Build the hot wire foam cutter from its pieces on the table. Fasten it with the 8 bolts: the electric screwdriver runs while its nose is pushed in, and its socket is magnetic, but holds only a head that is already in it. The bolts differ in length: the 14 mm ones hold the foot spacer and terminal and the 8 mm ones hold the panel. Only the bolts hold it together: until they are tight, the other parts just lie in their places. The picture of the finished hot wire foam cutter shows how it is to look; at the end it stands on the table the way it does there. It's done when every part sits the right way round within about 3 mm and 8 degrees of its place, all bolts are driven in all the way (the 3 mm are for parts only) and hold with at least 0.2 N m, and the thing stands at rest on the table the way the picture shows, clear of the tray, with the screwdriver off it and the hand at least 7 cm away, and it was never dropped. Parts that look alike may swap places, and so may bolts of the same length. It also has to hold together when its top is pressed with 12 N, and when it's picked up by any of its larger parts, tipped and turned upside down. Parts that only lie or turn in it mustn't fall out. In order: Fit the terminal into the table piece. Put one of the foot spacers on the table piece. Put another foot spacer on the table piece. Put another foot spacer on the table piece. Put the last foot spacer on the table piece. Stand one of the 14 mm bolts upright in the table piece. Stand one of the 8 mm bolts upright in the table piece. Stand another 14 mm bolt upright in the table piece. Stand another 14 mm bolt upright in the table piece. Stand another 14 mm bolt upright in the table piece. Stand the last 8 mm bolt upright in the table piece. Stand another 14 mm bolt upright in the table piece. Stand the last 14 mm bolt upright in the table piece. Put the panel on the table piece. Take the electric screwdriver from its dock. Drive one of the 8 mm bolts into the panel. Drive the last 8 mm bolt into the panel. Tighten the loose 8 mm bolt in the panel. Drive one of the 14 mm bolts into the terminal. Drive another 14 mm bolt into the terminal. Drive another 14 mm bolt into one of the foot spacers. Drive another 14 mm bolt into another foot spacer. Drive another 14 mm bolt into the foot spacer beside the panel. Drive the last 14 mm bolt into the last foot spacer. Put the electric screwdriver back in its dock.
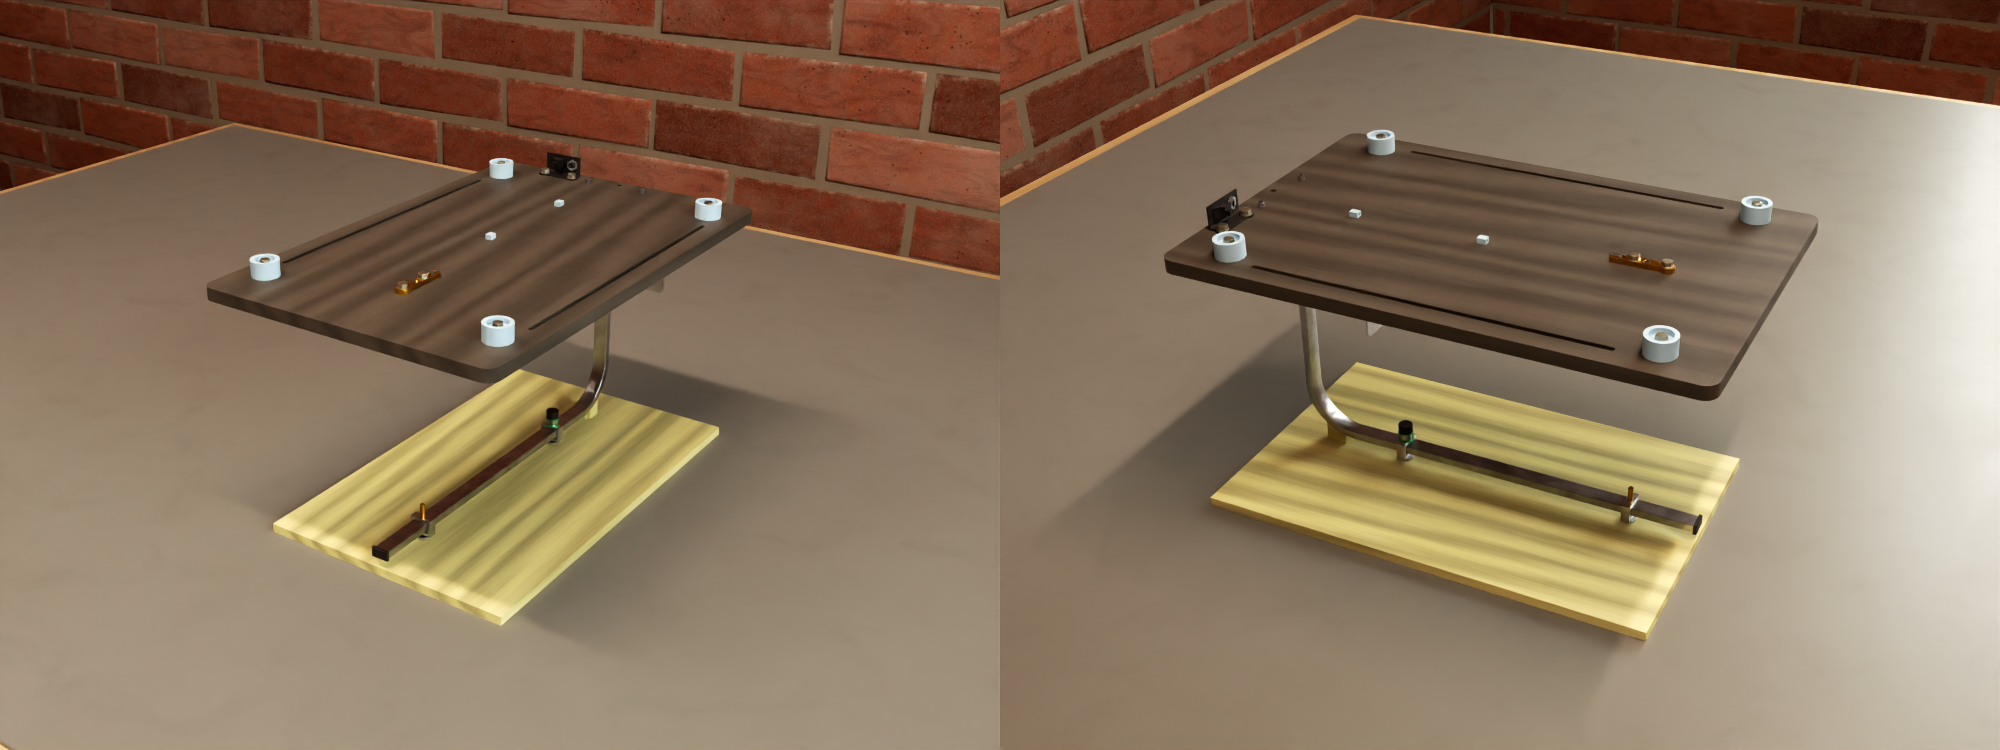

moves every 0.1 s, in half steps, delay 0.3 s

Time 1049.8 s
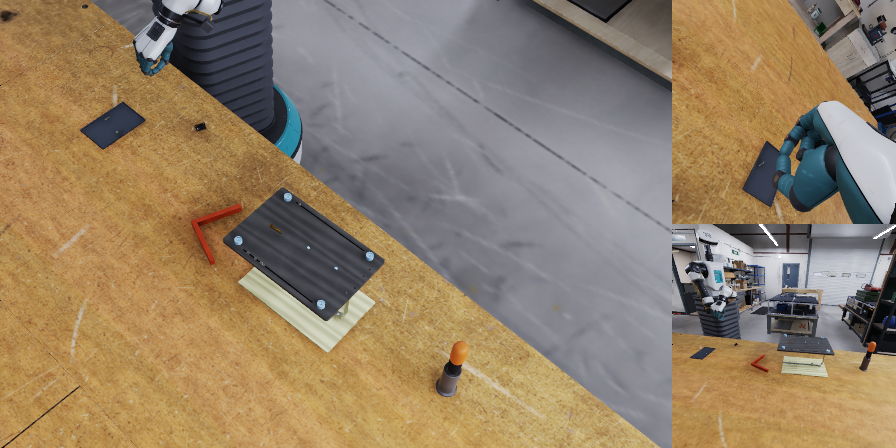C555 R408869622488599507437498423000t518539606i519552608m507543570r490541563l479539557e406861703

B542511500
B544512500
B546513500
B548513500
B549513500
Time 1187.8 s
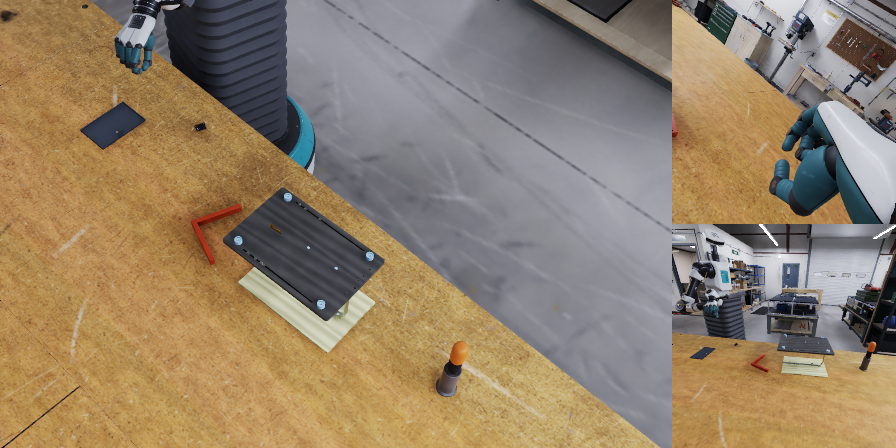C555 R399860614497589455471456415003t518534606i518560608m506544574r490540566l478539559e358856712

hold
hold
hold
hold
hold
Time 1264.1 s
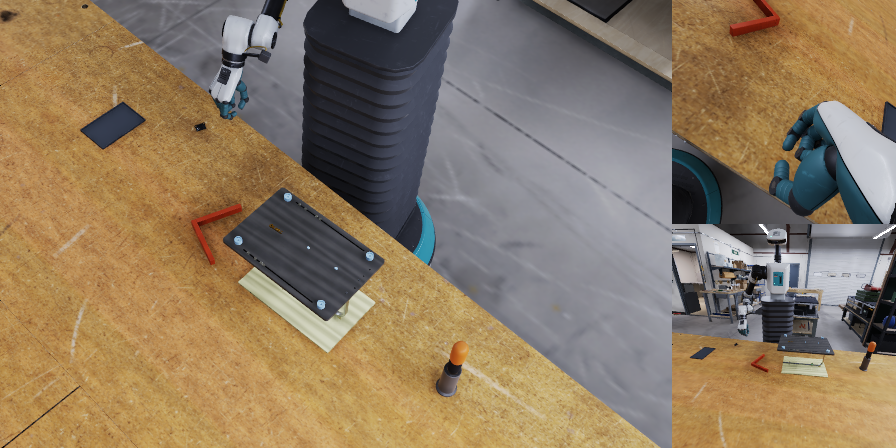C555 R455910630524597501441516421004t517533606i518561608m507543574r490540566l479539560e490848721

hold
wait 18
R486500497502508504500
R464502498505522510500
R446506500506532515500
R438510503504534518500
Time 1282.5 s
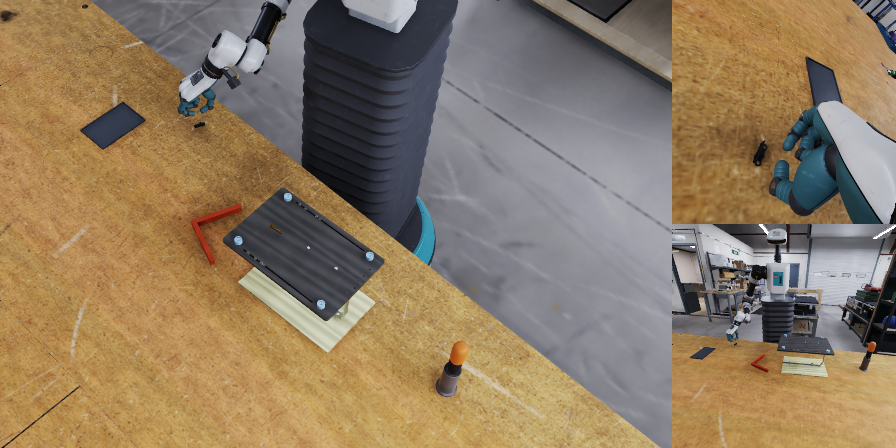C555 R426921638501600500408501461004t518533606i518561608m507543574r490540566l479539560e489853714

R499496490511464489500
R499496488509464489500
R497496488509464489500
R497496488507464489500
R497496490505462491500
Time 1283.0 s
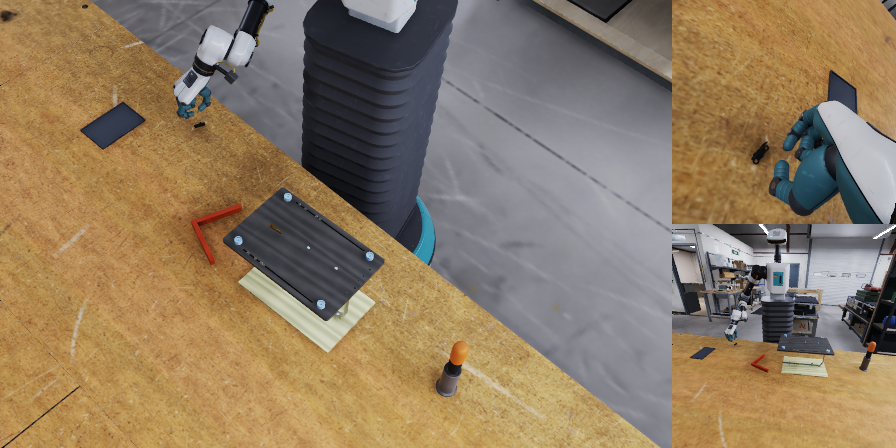C555 R426919636508599510422513439004t518533606i518561608m507543574r490540566l479539560e479850715

R499496490503462492500
R499496490503464492500
R499496490501464492500
R499496492499462492500
R499496492497462494500
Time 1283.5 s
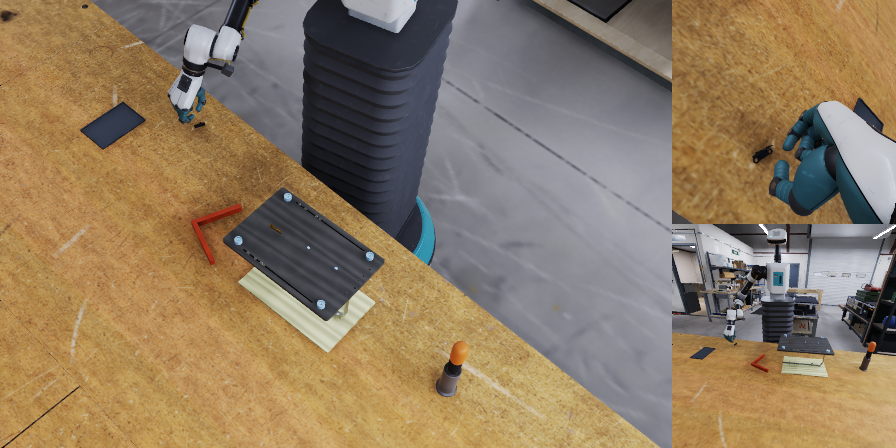C555 R425919635511598519446522419004t518533606i518561608m507543574r490540566l479539560e469846714

R501496490495462494500
R501496492493462495500
R499494492491464495500
R499494492490464497500
R501494492488464497500
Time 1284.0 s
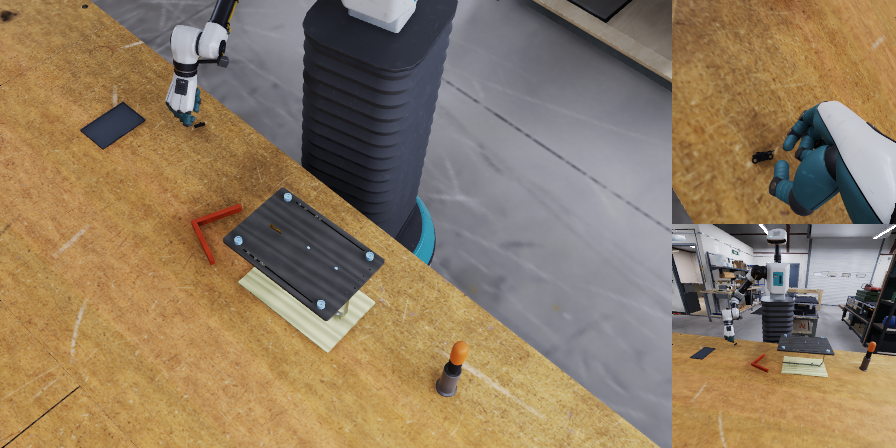C555 R425918633510597521477523406004t518533606i518561608m507543574r490540566l479539560e461842713

R501496494488464497500
R499496494486464499500
R499496494484466502500
R500496496482468502500
R500496496482470502500
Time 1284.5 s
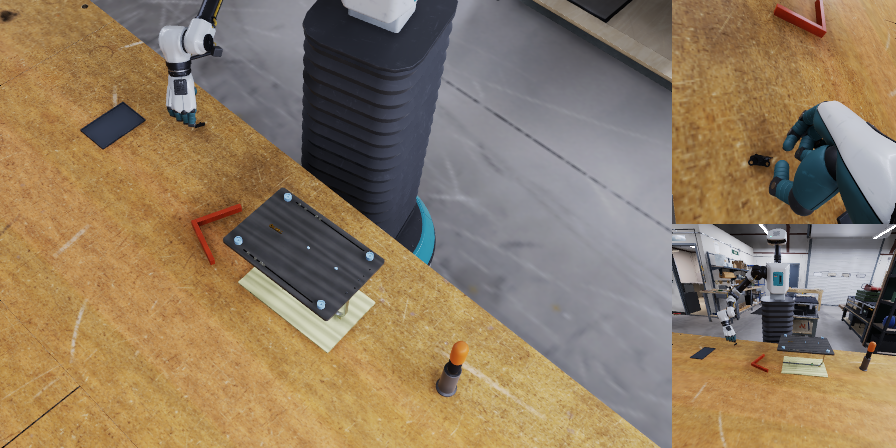C555 R424918631506599515508514401004t518533606i518561608m507543574r490540566l479539560e455838712

R500498496484474502500
R502504496488482501500
R502508496490488501500
R502510498494492501500
R502512498
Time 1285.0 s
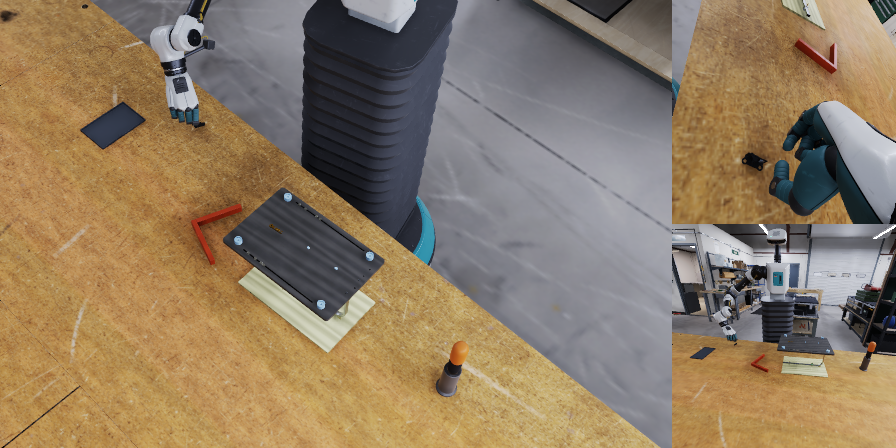C555 R424917630502600501535501406004t518533606i518561608m507543574r490540566l479539560e450834711

R502510498
hold
hold
hold
hold
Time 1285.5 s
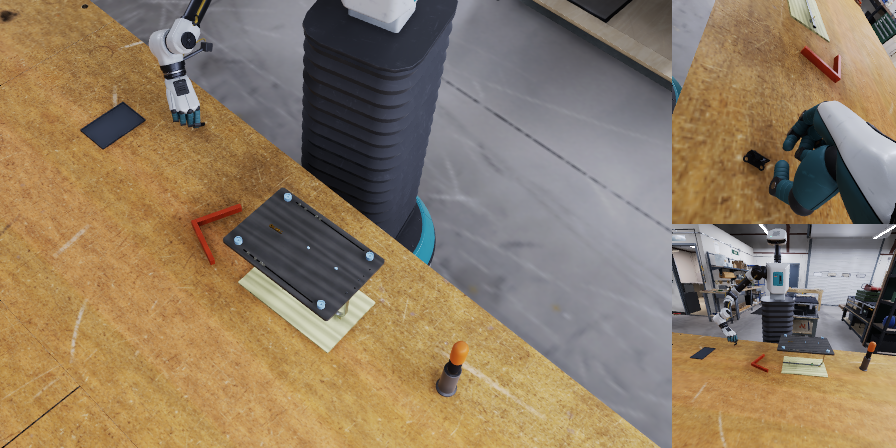C555 R424921629501600497540496409004t518533606i518561608m507543574r490540566l479539560e452837709

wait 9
R502500500
R504508502
R508516503
R510520503
R508520503
R506518501
R504514500
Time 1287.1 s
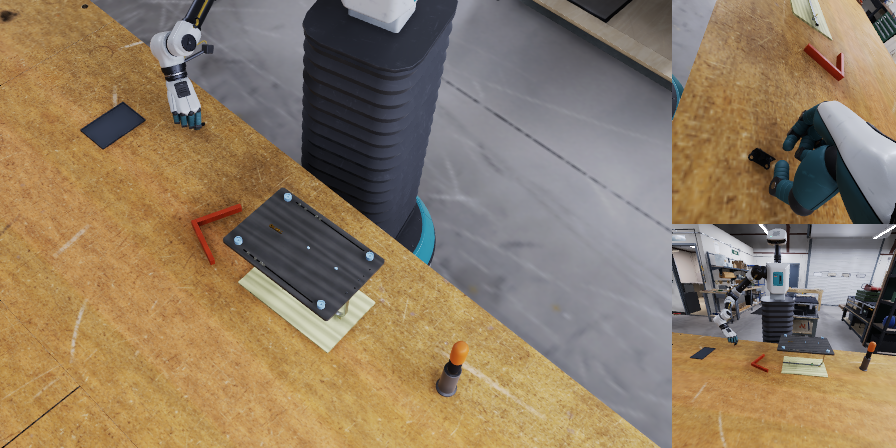C555 R425923630501600497540497409004t518533606i518561608m507543574r490540566l479539560e453838709

R502510498
R502506498
hold
hold
hold
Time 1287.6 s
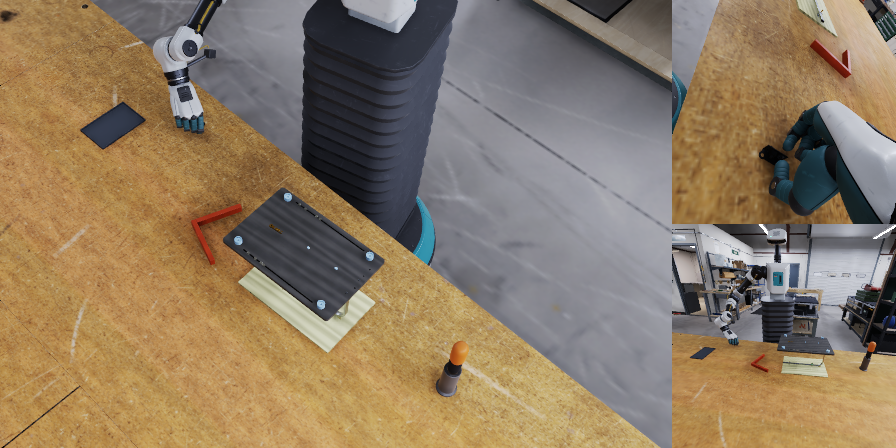C555 R425928630501600497540497409004t518533606i518561608m507543574r490540566l479539560e456842708

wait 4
R500500500
hold
R502500498
R502500498
hold
R502500500
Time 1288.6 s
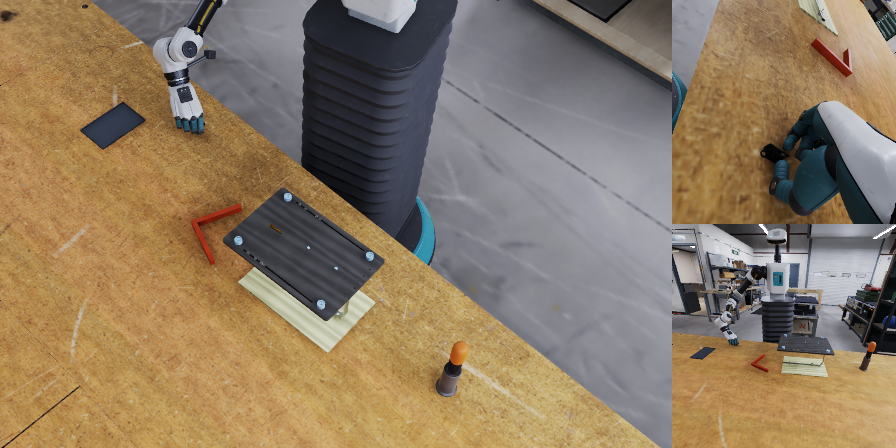C555 R425928630501600497540497409004t518533606i518561608m507543574r490540566l479539560e456842707

R502500498
R502500498
R502500498t500499500
R502500498
R502500498
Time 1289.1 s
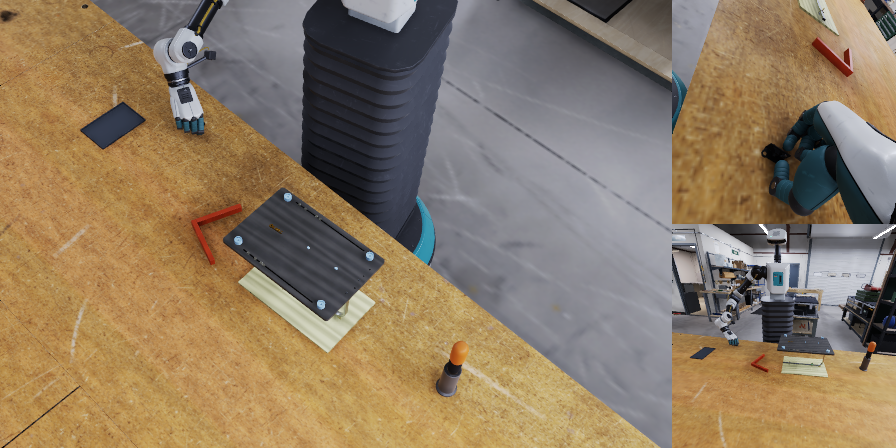C555 R425929630501600497540497409004t518533606i518561608m507543574r490540566l479539560e457843707

R502496498
hold
hold
hold
hold
hold
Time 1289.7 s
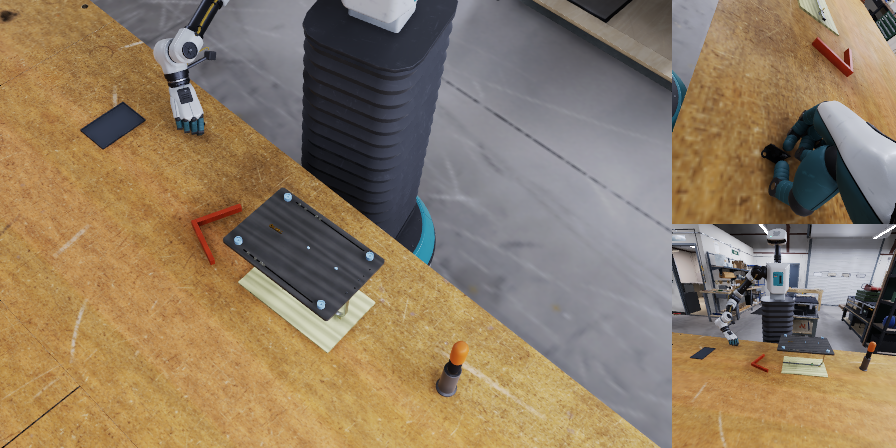C555 R425929630501600497540497409005t517532606i518561608m507543574r490540566l479539560e457843707

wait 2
Rt500505500i501495500
hold
Ri500495500
Ri500495500
Rt500501500i500495500
Rt500497500i500499500
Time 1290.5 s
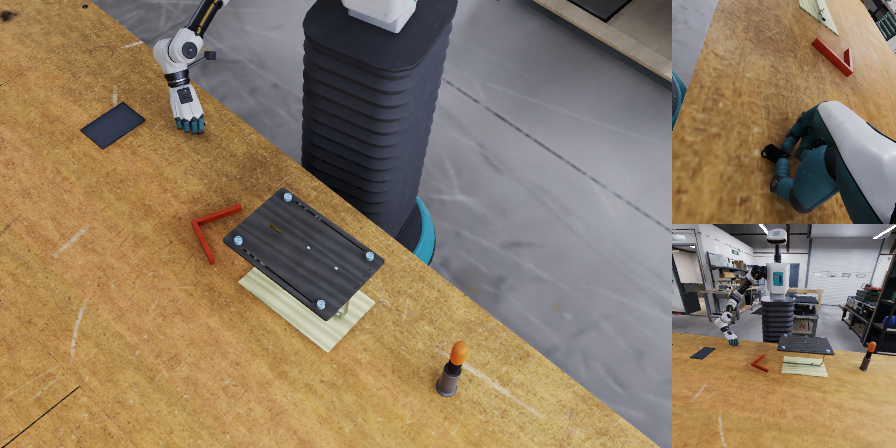C555 R425929630501600497540497409000t517536606i519557608m507543574r490540566l479539560e457843707

R500496500t500499499i500499499m500500499r500500498l500500499
Rt500502499i500498499m500500497r500500497l500500497
Rr500500497
Rm500500497r500500497l500500497
Ri500498499m500500497r500501498
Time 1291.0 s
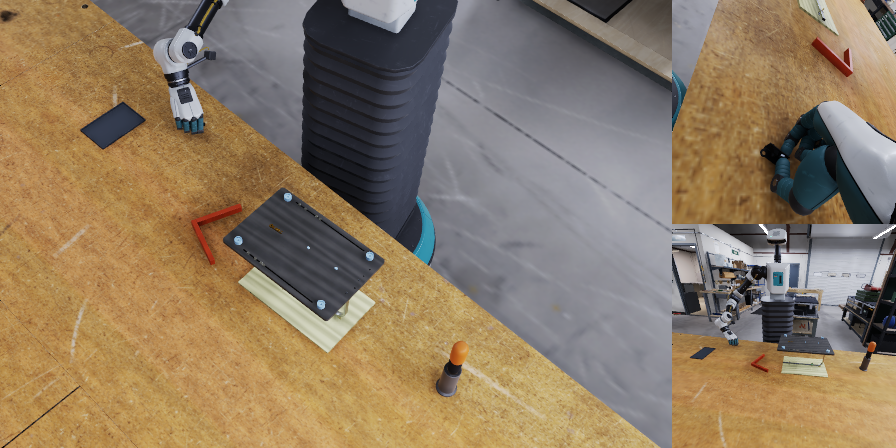C555 R425929630501600497540497409000t517536606i519553608m507543574r490540565l479539559e457843707

Rr500501498
hold
R502498498t500502499l500501499
hold
hold
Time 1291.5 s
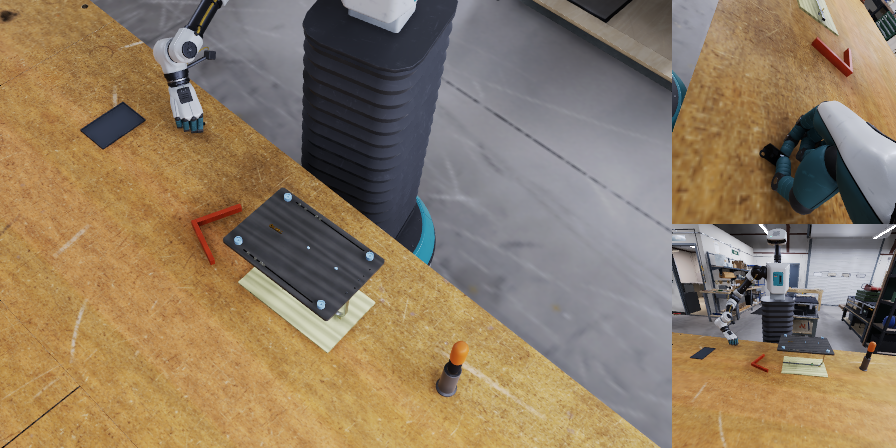C555 R425928630501600497540497409000t517537606i519552607m507543569r490541561l479540556e456843707

hold
hold
hold
hold
hold
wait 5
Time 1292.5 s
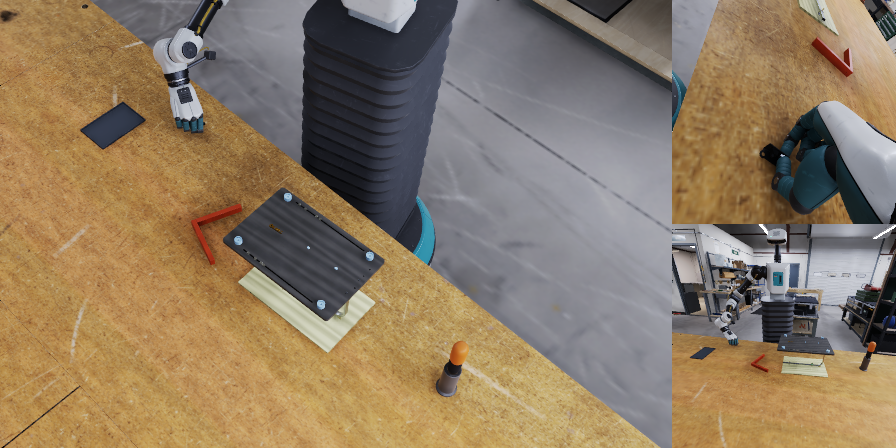C555 R425929630501600497540497409000t517538606i519552607m507543569r490541561l478541555e457843707

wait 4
R503484494
R504462485500498500500
R507440469500498498500
R509428449499496494500
R513422436499496492500
R517420430499496494500
R517420430500496496500
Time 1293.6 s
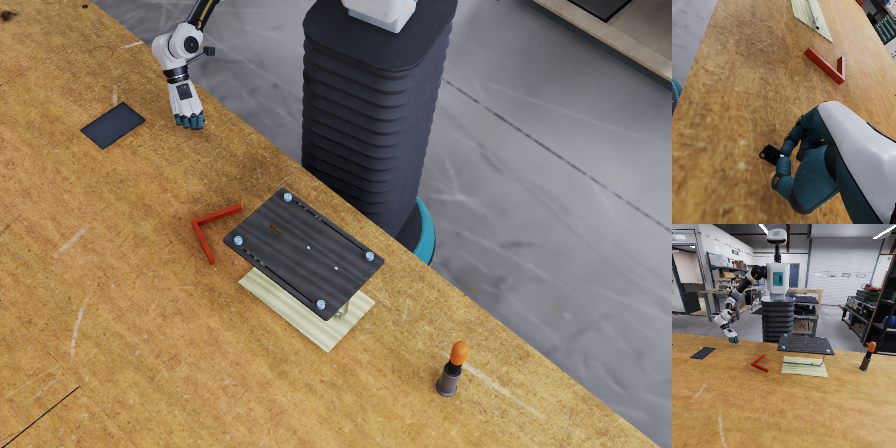C555 R426921626502600497541496409000t517538606i519552607m507543569r490541561l478541555e454840708

R513418430
R513418430
R513420430502502500500
R517422428
R517420428500504502500
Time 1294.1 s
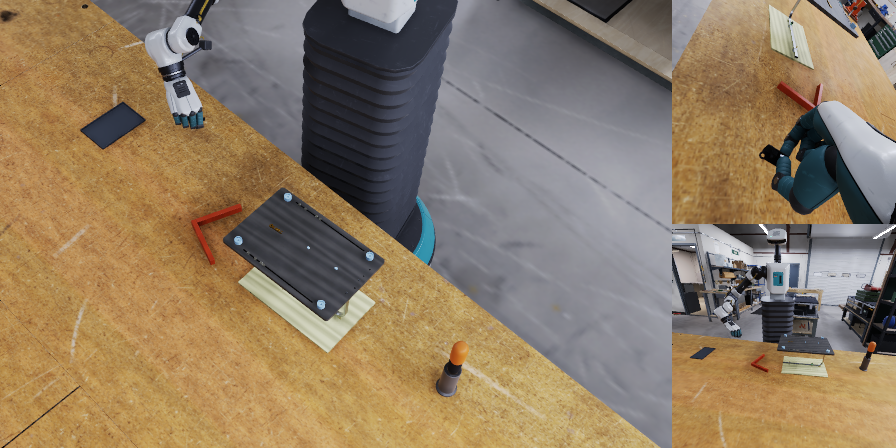C555 R429901609506600496544494410000t517538606i519552607m507543569r490541561l478541555e450840702

R517420428500506504500
R513420428501508506500t501502499
R509426435503508506500
R508438447503508506500
R510450459500508504500
